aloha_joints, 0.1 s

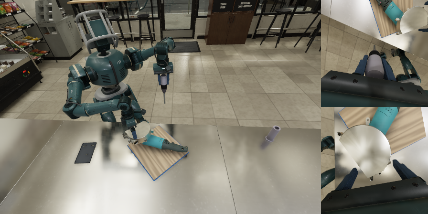R joints 85 23 -77 76 -98 98 -23, 543 -105 915, 3 0 -100, 97 -25 2, 101. L joints 119 33 -95 79 -68 105 17, 493 177 1104, 0 0 -100, -53 -85 0, 38. Torso joints 321. Base. Camera 1137 -291 1618, -62 41 -67, 60 80 -6
[2.081, 0.575, -1.657, 1.387, -1.181, 1.831, 0.288, 0.34, 1.486, 0.394, -1.347, 1.334, -1.709, 1.716, -0.399, 0.92, 0.321, 0.000, 0.000, 0.000]

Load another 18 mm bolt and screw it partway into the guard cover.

[2.083, 0.574, -1.656, 1.386, -1.180, 1.833, 0.288, 0.00, 1.511, 0.435, -1.326, 1.364, -1.681, 1.755, -0.376, 0.77, 0.321, 0.000, 0.000, 0.000]
